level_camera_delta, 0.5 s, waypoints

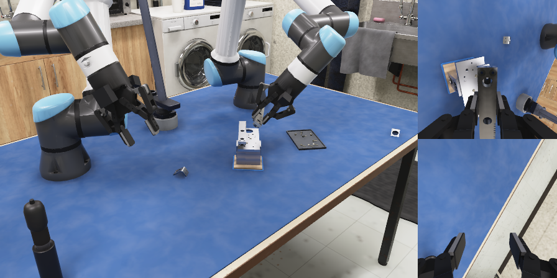R -153 340 739, 46 87 -18, 85 -49 -21, 62. L 150 419 1023, -60 79 10, -78 -61 16, 22. Camera 592, -1 44 90, 100 1 0

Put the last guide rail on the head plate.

R412493395512503530500 L492515515494493451478
